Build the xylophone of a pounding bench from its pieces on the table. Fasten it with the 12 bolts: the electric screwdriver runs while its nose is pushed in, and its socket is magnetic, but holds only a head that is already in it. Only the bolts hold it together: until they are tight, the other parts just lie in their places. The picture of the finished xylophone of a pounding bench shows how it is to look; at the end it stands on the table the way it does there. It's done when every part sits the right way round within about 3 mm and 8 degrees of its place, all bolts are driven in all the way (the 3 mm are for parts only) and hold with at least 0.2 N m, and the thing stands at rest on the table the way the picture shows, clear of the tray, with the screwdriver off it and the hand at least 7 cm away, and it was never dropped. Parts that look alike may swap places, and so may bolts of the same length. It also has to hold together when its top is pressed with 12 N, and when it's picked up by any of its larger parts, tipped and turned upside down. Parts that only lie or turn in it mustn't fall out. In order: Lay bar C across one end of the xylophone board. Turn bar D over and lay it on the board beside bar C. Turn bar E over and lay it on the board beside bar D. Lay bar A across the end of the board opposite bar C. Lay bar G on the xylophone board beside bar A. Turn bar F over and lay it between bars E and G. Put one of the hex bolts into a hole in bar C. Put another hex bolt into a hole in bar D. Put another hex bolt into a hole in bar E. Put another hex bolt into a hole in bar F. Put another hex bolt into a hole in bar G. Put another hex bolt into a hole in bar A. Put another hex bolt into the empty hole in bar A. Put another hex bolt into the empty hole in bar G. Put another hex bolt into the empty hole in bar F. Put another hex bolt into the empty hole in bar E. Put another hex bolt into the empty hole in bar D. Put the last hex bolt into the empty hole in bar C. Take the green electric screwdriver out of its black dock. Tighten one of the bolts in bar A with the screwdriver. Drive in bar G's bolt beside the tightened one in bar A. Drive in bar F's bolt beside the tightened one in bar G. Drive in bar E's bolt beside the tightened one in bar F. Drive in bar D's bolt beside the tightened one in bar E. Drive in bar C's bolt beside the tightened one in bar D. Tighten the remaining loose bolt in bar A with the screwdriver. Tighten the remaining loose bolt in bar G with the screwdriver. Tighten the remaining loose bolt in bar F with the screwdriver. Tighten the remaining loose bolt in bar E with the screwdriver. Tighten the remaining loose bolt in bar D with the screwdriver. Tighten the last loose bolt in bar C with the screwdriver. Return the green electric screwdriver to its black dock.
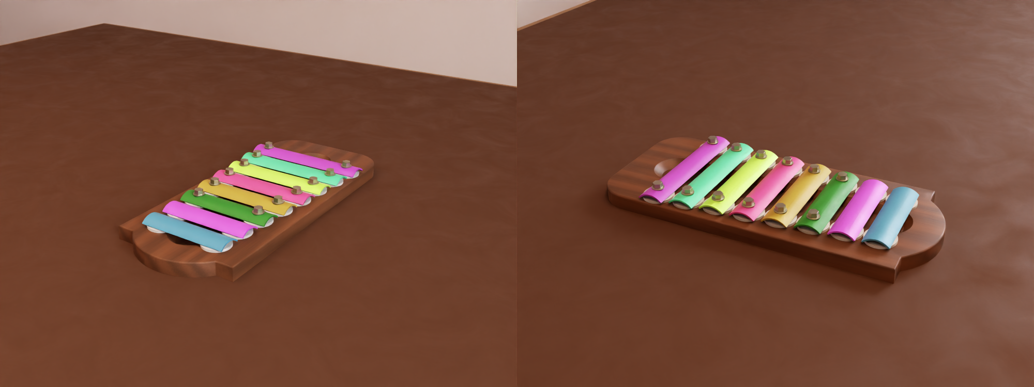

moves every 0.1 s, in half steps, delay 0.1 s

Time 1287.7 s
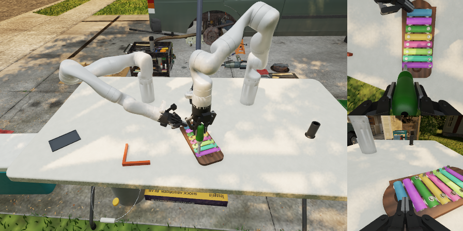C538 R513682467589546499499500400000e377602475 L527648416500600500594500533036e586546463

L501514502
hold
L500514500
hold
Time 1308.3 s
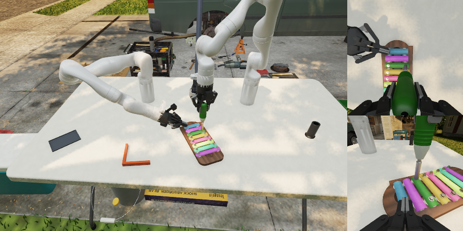C538 R513682467589546499499500400000e377602475 L535650458500600500594500533036e595528485

hold
L500508500
hold
hold
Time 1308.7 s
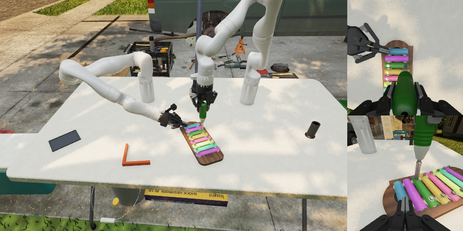C538 R513682467589546499499500400000e377602475 L535650458500600500594500534036e595528485

hold
hold
hold
hold
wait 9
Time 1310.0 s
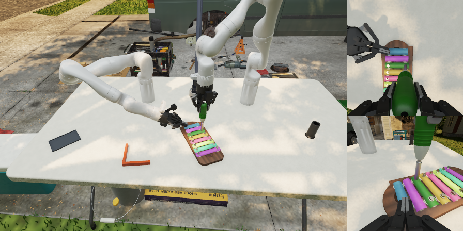C538 R513682467589546499499500400000e377602475 L535650458500600500594500533036e595528485

hold
hold
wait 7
L500502500
L500494500
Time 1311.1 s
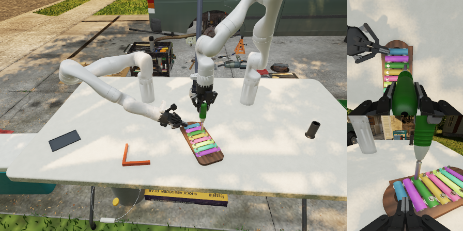C538 R513682467589546499499500400000e377602475 L535650458500600500594500533036e595528485

L500486500
L500482500
L501478497
L505476491
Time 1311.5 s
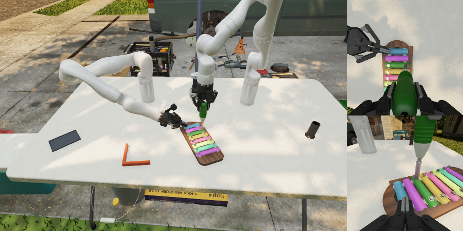C538 R513682467589546499499500400000e377602475 L535649458500600500594500533036e596527486

L510486484
L510490479
L507494483
hold
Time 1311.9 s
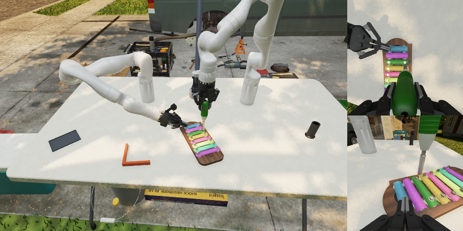C538 R513682467589546499499500400000e377602475 L537645455500600500594500533036e598526487

hold
hold
hold
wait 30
L502498495
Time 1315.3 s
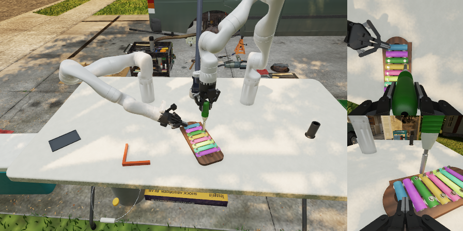C538 R513682467589546499499500400000e377602475 L537645454500600500594500533036e598527486

L505500487
L506502481
L504504485
L502502490
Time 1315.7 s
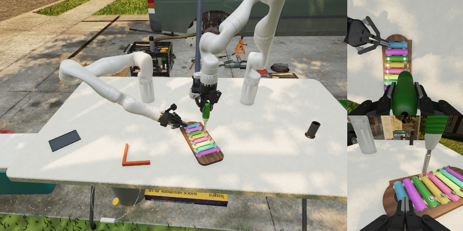C538 R513682467589546499499500400000e377602475 L538645451500600500594500533036e598527485

L501502497
L500502500
L500502500
L500502500
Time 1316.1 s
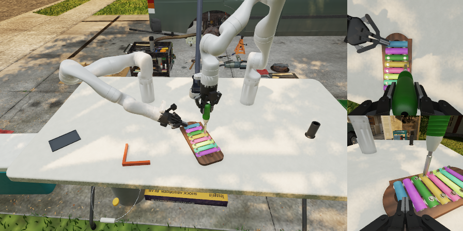C538 R513682467589546499499500400000e377602475 L538646451500600500594500533036e598528484

hold
L501502502
hold
L499504503
